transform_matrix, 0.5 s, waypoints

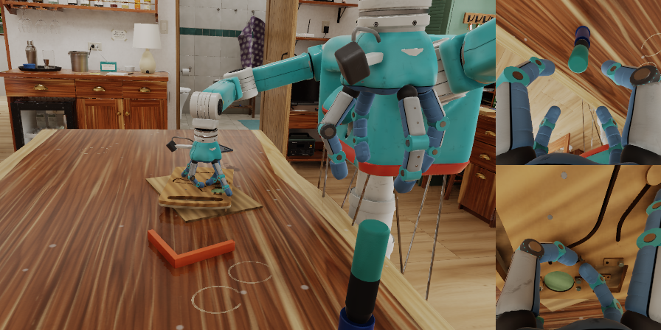R 460 -27 793, 0 0 -100, -78 -63 0, 8, tips 0 -11 111, 92 0 113, 0 11 111, -93 0 111. L 296 598 1055, -9 -3 -100, 100 3 -9, 69, tips 0 42 123, 42 0 123, 0 -41 123, -41 0 123. Base. Camera 477 953 1166, -12 -95 -30, -99 12 5
right matrix: 0.629 -0.777 0.002 0.460 -0.777 -0.629 0.000 -0.027 0.001 -0.002 -1.000 0.793; gripper: 0.008; thumb: 0.000 -0.011 0.111; index: 0.092 0.000 0.113; middle: 0.000 0.011 0.111; ring: -0.093 0.000 0.111
left matrix: -0.031 0.995 -0.090 0.296 0.999 0.029 -0.026 0.598 -0.023 -0.091 -0.996 1.055; gripper: 0.069; thumb: 0.000 0.042 0.123; index: 0.042 0.000 0.123; middle: 0.000 -0.041 0.123; ring: -0.041 0.000 0.123
base: 0.000 0.000 0.000

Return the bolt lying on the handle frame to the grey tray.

right matrix: 0.629 -0.777 0.004 0.460 -0.777 -0.629 0.000 -0.027 0.003 -0.003 -1.000 0.789; index: 0.095 0.000 0.109; middle: 0.000 0.010 0.111; ring: -0.096 0.000 0.108
left matrix: -0.031 0.995 -0.094 0.296 0.999 0.029 -0.026 0.598 -0.023 -0.095 -0.995 1.055; middle: 0.000 -0.042 0.123
